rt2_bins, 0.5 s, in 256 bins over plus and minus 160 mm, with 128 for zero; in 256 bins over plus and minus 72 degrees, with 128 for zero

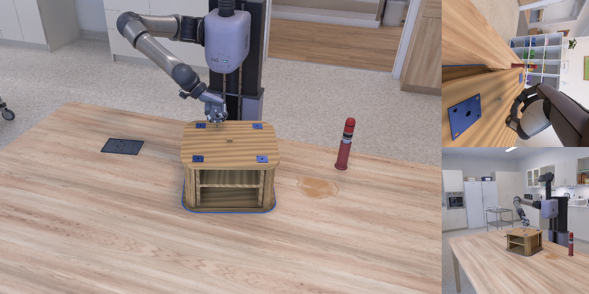R 458 104 213, 50 33 -80, -55 84 0, 0, tips 15 35 88, 17 45 89, 5 36 58, -8 34 52. Base. Camera 1575 473 912, -79 -25 -56, -31 95 1

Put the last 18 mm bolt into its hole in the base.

0 130 129 129 122 137 128 246 128 128 128 128 128 128 128 128 128 128 128 128 128 128 128
